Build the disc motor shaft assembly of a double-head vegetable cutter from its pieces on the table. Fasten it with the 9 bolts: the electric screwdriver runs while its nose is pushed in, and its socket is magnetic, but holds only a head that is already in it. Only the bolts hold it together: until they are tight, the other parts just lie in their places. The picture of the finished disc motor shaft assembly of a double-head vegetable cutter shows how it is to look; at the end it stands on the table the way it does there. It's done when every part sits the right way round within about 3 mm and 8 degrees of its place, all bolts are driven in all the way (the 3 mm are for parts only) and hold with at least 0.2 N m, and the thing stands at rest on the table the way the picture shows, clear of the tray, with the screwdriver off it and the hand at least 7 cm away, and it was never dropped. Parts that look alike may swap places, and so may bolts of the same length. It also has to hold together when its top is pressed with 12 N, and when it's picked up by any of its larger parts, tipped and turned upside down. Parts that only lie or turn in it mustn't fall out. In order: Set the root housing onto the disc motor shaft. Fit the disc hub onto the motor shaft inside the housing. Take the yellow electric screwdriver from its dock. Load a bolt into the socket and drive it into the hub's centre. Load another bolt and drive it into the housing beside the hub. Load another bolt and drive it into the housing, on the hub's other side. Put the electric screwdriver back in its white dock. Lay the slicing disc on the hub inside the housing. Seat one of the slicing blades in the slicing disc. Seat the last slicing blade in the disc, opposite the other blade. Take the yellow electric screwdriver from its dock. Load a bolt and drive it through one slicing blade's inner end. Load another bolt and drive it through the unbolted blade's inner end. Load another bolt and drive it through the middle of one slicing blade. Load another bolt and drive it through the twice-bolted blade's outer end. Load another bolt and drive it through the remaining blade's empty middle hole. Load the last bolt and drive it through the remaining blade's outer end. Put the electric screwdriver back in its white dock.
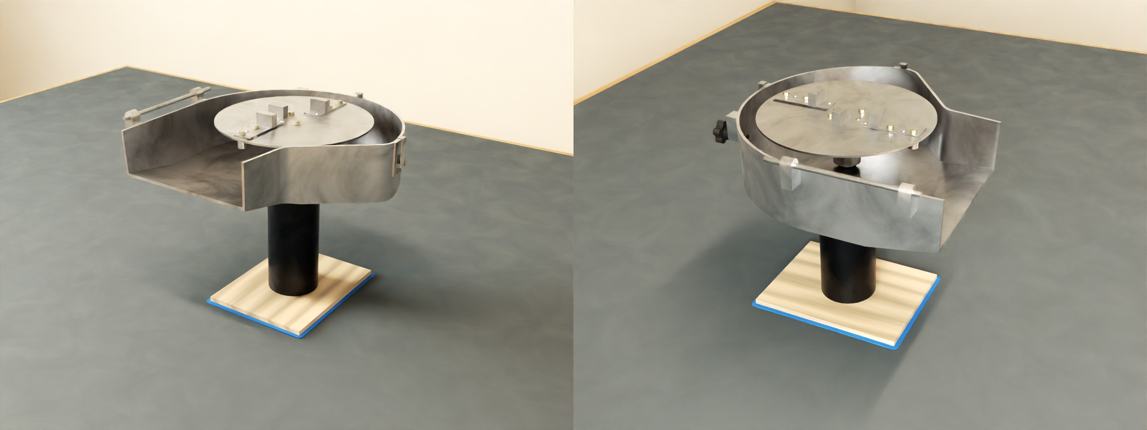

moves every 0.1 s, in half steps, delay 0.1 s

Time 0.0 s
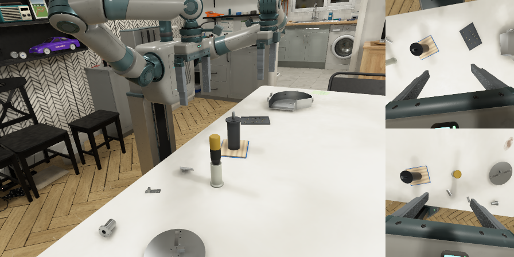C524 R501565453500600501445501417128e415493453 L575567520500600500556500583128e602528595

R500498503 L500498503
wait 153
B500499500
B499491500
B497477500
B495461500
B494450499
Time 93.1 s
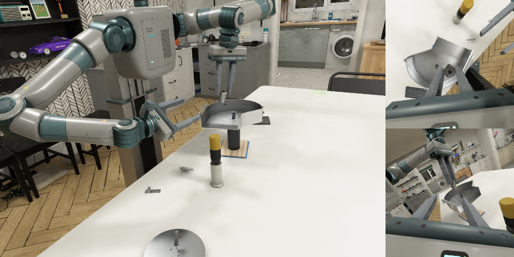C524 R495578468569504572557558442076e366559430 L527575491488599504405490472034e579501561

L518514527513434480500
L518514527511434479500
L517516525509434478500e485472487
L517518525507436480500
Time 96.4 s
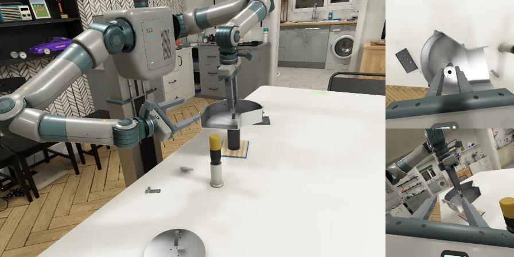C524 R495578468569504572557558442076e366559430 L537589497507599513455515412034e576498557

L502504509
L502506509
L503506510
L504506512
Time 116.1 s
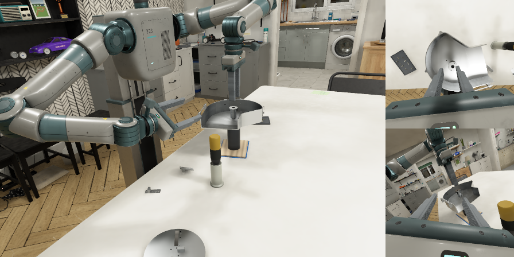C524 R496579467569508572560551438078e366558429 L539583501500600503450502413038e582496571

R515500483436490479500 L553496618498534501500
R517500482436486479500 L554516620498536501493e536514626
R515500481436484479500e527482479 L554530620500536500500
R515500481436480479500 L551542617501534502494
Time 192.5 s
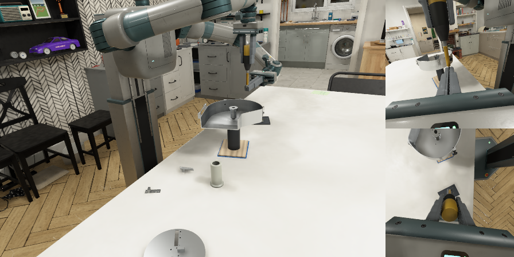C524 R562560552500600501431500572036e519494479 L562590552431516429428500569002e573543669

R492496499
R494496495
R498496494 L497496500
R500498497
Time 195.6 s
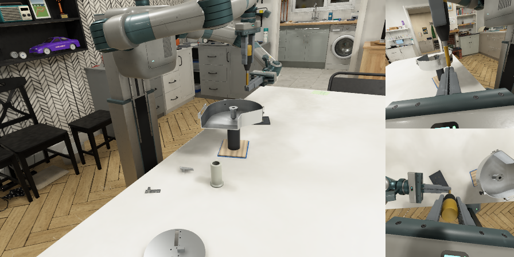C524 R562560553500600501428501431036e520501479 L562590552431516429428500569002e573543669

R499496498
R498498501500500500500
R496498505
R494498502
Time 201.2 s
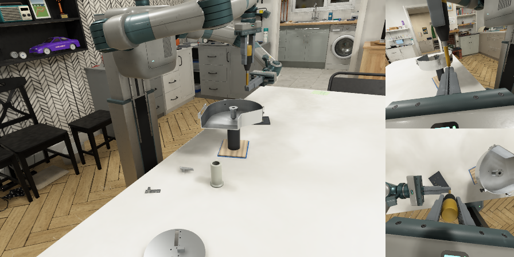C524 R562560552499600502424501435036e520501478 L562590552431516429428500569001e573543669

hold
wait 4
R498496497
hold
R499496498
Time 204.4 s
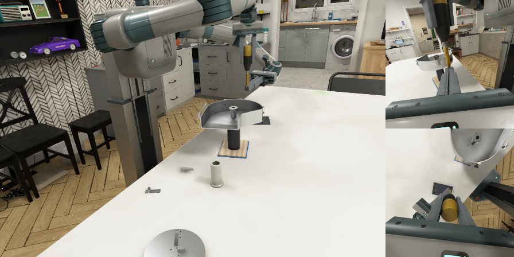C524 R562560552501600501401500517036e519498478 L562590552431515429428500570001e573543669

R496498501500604500500
R496498498500572500500
hold
R497498500500514500500
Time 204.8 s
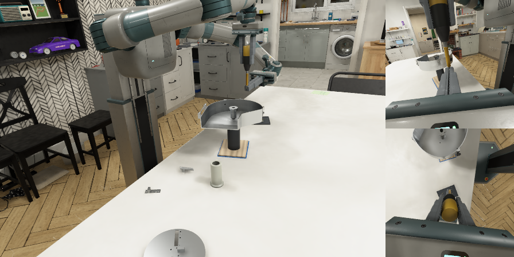C524 R562560552500600500427500568036e519495479 L562590552431515429428500570001e573543669

hold
hold
hold
hold
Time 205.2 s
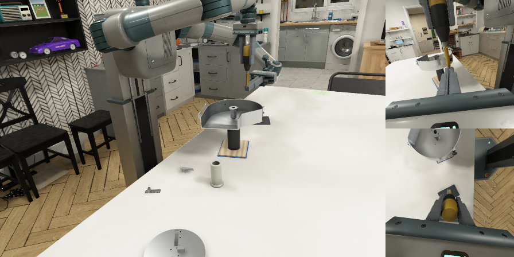C524 R562560552500600500431500573036e519495479 L562590552431516429428500569001e573543669

hold
R496494498
R496492498
hold
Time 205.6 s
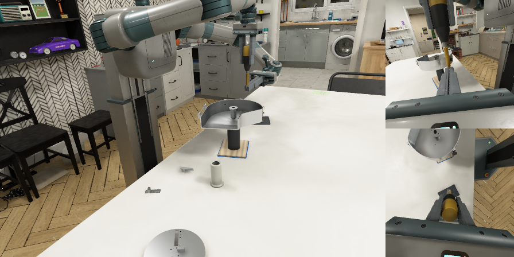C524 R562560552500600500431500573036e519495479 L562590552431515429428500569001e573543669

hold
hold
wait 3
R498496501
R500498500
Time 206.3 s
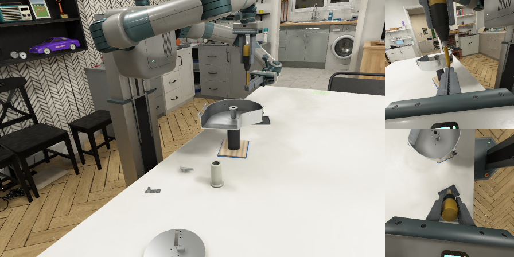C524 R562560552500600500431500573036e519495479 L562590552431515429428500569002e573543669

R500500503
R495500504
R492498503
R490496500
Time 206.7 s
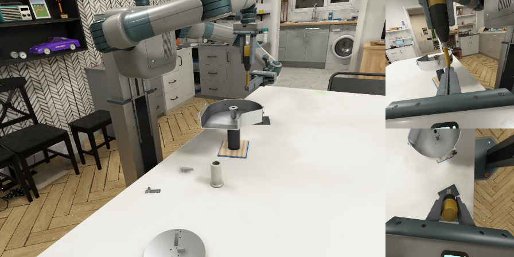C524 R562560553500600500431500573036e519495479 L562590552431515429428500569002e573543669

R494496495
R497496492
R501498494
R502498499
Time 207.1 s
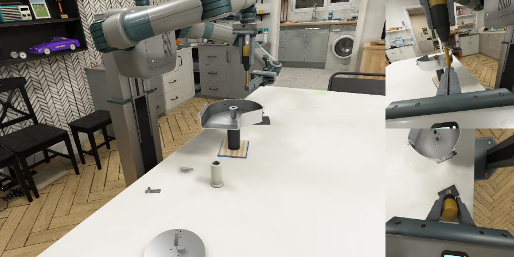C524 R562560552500600500431500573036e519495478 L562590552431515429428500569002e573543669

R500498503
R496498505
R492496503
R492496499
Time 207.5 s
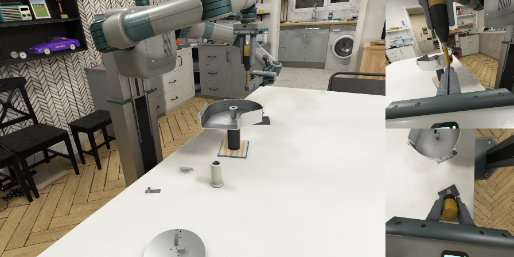C524 R562560552500600500431500573036e519495479 L562590552431515429428500570002e573543669

hold
R496498495
R500498497
R502498499500498500500
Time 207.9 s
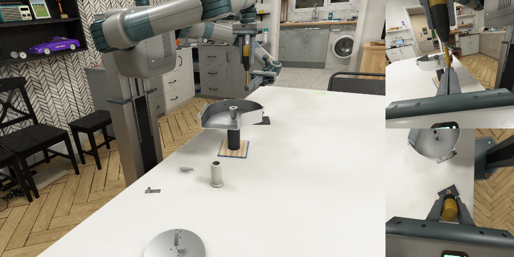C524 R562560552500600501431500573036e519495478 L562590552431515429428500569002e573543669

R500498500500474500500
R496498501502440499500
R496498501502412499500
R494498499502396499500
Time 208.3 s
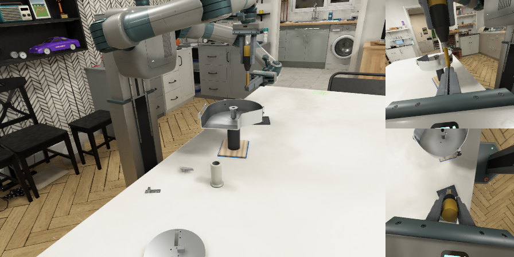C524 R562560552500600501419500559036e519496479 L562590552431515429428500569002e573543669

R497498500500392500500
R497498500500390500500
R498498501500388500500
R497498502500388500500
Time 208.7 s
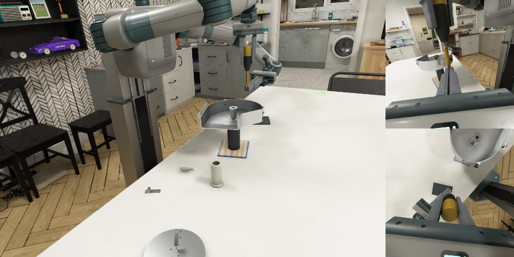C524 R562560552500600501400500502036e519498478 L562590552431516429428500569002e573543669

R497500500502388499500
R497500500502390499500
R497500500502414499500
R496500501500448500500
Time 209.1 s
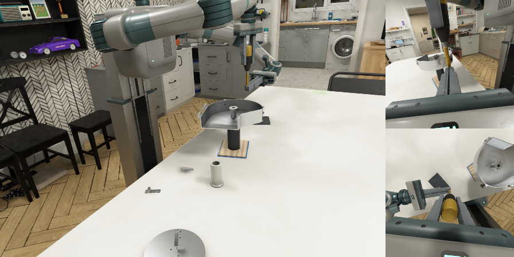C524 R562561552499600502418501443036e520501478 L562590552431516429428500569002e573543669

hold
L497496500
hold
hold
R496498498
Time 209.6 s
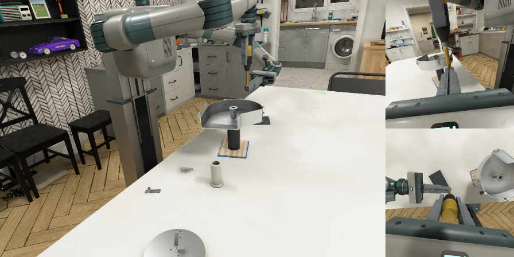C524 R562561553499600501427500431036e520501479 L562590552431516429428500570002e573543669

hold
R496496495
R496494495
R498494497
R501496502
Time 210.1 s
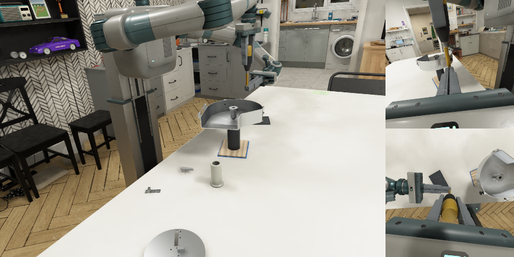C524 R562560552499600502427501431036e520501478 L562590552431515429428500569002e573543669

R498496504
R495498506
R491498502
R490496497
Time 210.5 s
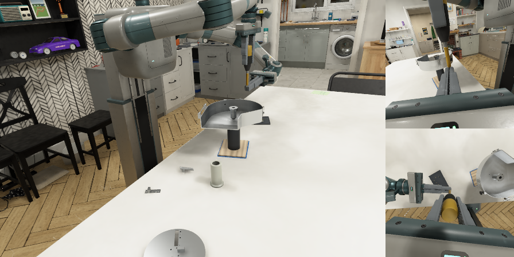C524 R563560553499600501427500431036e520501479 L562590552431515429428500569002e573543669

R494496495
R498496494
R500498497
R503498500
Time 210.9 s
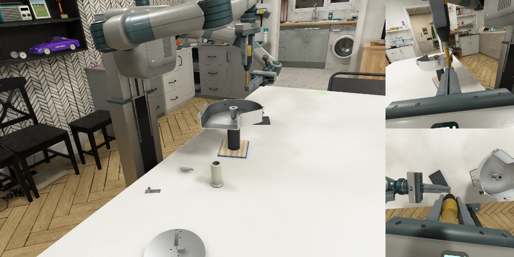C524 R562560552499600502427500431036e520501478 L562590552431515429428500569002e573543669

R498498504
R495496504
R493496500
R493498498
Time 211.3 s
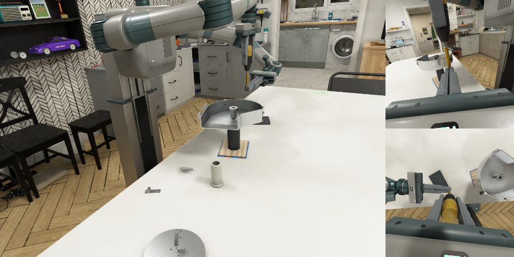C524 R562560553499600501427500431036e520501479 L562590552431515429428500569002e573543669

R494498495
R496498495500506500500
R498498497500534500500
R497498500499568498500
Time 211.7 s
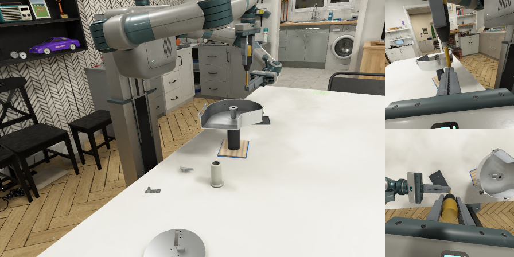C524 R562560552499600502426501432036e520501478 L562590552431515429428500569002e573543669

R496498501499594498500
R496498501499606498500
R496498501500610500500
R497498500500612500500
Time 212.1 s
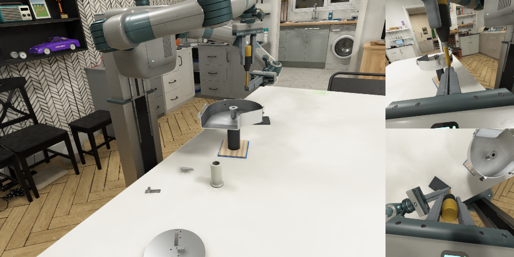C524 R562561552500600501403500476036e520500478 L562590552431515429428500570002e573543669

R497498500502612499500
R496498498502612499500
R496498498500612500500
R496498498500606500500
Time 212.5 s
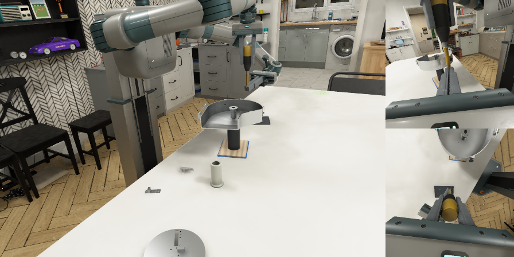C524 R562561552501600501408500538036e519497478 L562590552431515429428500569001e573543669

R496498498500576500500
R497500500500542500500
hold
hold
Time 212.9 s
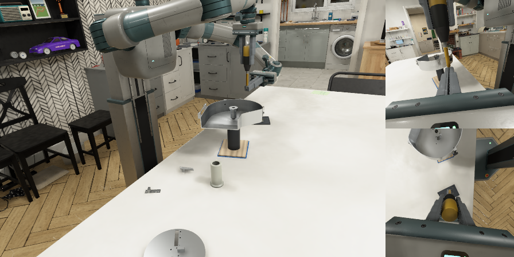C524 R562561552500600501431500572036e519495478 L562590552431516429428500570002e573543669

R496498501
hold
hold
hold
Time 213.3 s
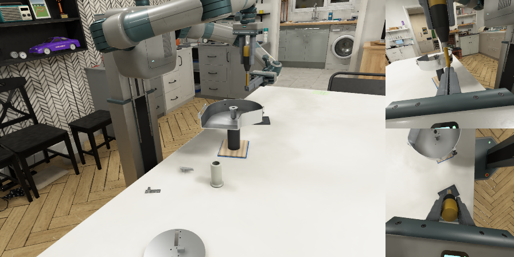C524 R562561552500600501431500572036e519495478 L562590552431516429428500570002e573543669

R496494498
R496490498
hold
hold
hold
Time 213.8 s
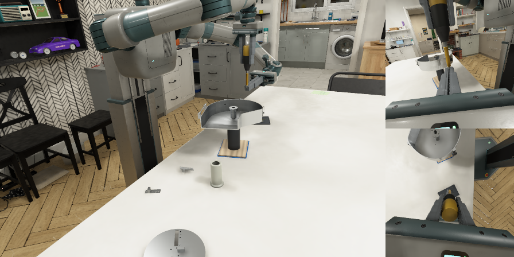C524 R562560552500600501431500572036e519495478 L562589552431515429428500569002e573543669

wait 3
R498496501
R500498503
R498500504
R492500503
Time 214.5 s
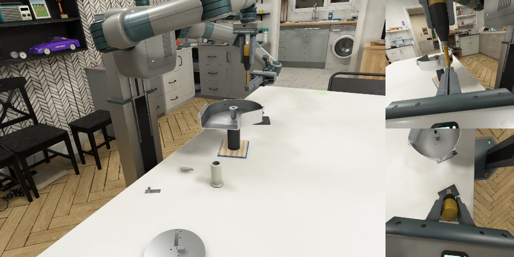C524 R562560552500600501431500572036e519495478 L562590552431515429428500569002e573543669

R490498500
R492498496
R497496492
R501498494
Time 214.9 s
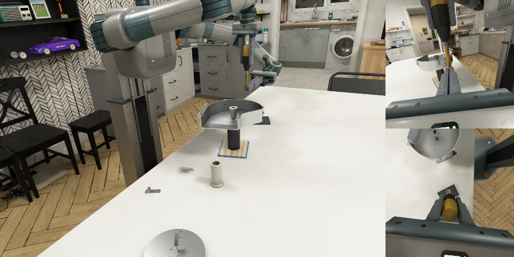C524 R562560552500600501431500572036e519495478 L562590552431515429428500569002e573543669

R503498498
R501498504
hold
R494496505
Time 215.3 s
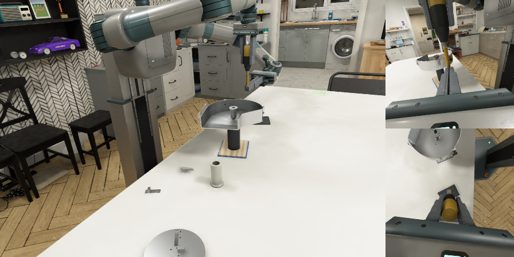C524 R562561552500600501431500572036e519495478 L562590552431515429428500569002e573543669

R493496500
R492498496
R496498495
R499498496
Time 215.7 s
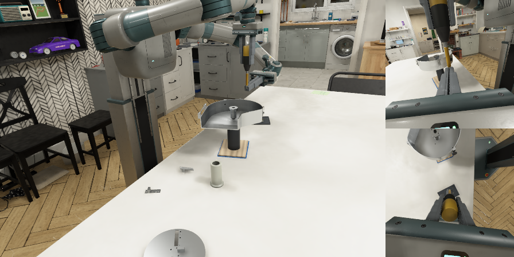C524 R562560552500600501431500572036e519495478 L562590552431515429428500569002e573543669

R502498499
hold
R497498502499484498500
R496496501499452498500
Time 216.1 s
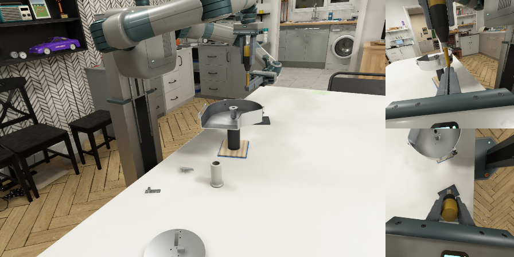C524 R562561552500600501431499572036e519495478 L562590552431515429428500569002e573543669

R494496499500420497500
R496498498500398500500
R496498498500392500500
R497498500500390500500
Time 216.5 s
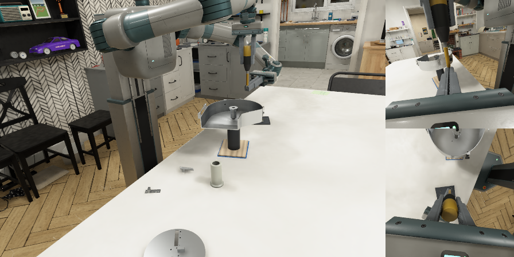C524 R562560552501600501407500537036e519497478 L562590552431516429428500569002e573543669

R496498501500390500500
R496498501500388500500
R497498500500388500500
R497498500500388500500
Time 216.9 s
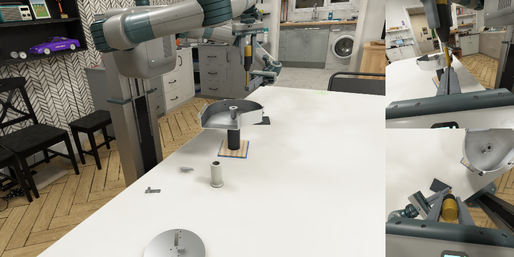C524 R562561552500600501403501475036e519499478 L562590552431516429428500569002e573543669

R497500500500404500500
R497500500500438500500
R496500501500470500500
hold
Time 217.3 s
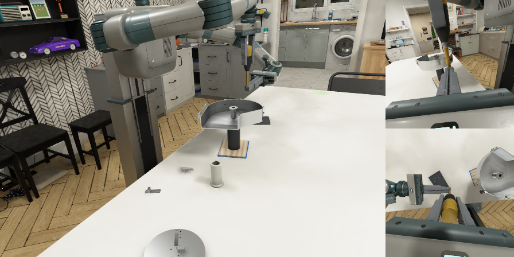C524 R562561552500600501426501433036e520501478 L562590552431516429428500569002e573543669

R496498501
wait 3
R497496500
R497492500
hold
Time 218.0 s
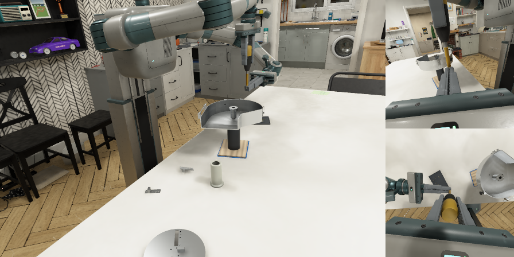C524 R562560552500600501427500431036e520501479 L562590552431516429428500570002e573543669

hold
hold
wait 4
R495496496
R496498495
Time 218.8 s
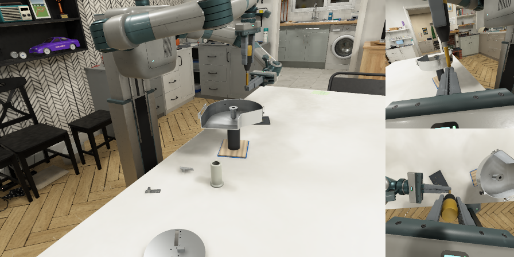C524 R562560552500600501427501431036e520501479 L562590552431515429428500569002e573543669

R498500497
R501500502
R498498504
R494498505
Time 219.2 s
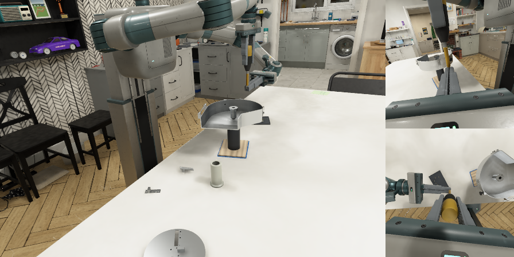C524 R563560552499600501427501431036e520501478 L562590552431515429428500569002e573543669

R490498503
R490498497
R495498494
R500498493
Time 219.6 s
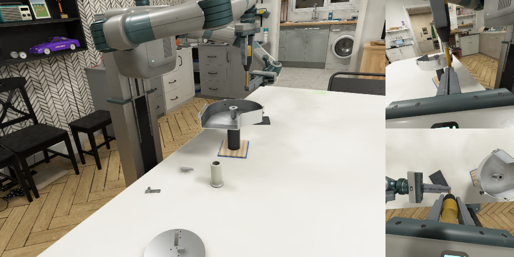C524 R562561553500600501427501431036e520501478 L562590552431516429428500569002e573543669

R502498496
R501498502
R498498504
R494498505
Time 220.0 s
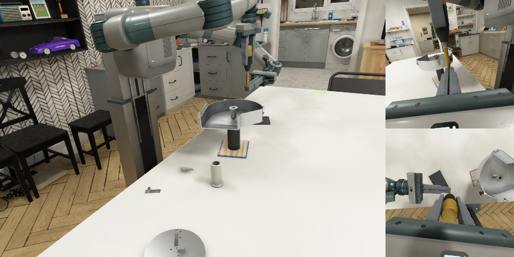C524 R563561552499600501427500431036e520501478 L562590552431516429428500569002e573543669

R491498502
R492498499
R495498496
R499498496500504500500
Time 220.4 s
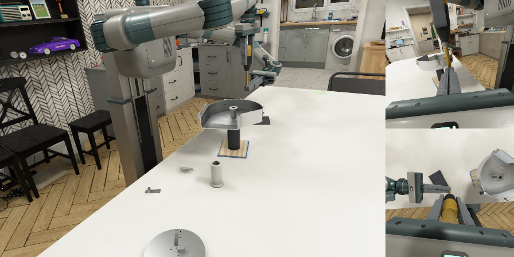C524 R562561552500600501427501431036e520501478 L562590552431516429428500570002e573543669

R500498497500532500500
R497498500500566500500
R496498501500592500500
R494498499500606500500
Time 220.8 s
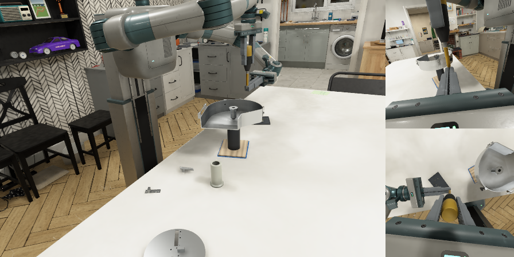C524 R562561552500600501415500448036e520501478 L562590552431516429428500569002e573543669

R494498499500610500500
R494500499500612500500
R496500498500610500500
R496500498500610500500
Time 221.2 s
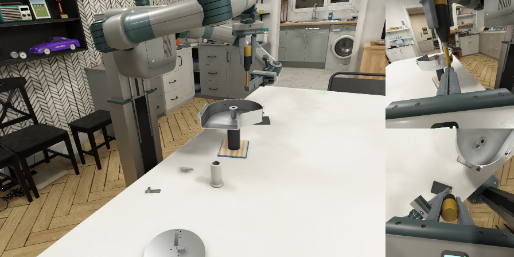C524 R562561552500600501400500507036e519499478 L562590552431516429428500570001e573543669

R497500500500610500500
R496500501500608500500
R496500501500580500500
R497500500500546500500
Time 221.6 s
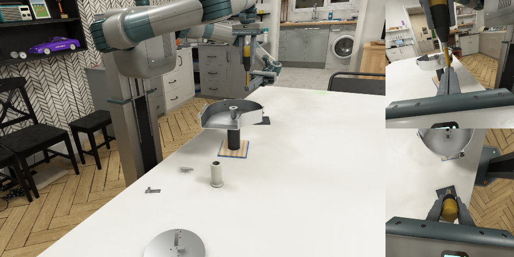C524 R562561552500600501422500563036e519496478 L562590552431516429428500570001e573543669

hold
hold
hold
hold
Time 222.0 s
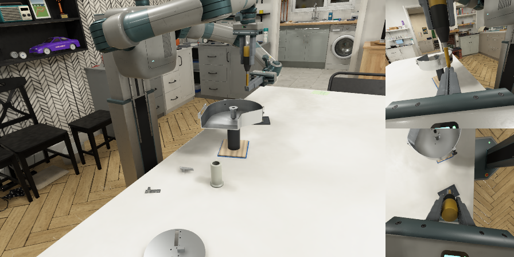C524 R562561552500600501431500573036e519496478 L562590552431516429428500569001e573543669

hold
hold
R494498499
R494494499
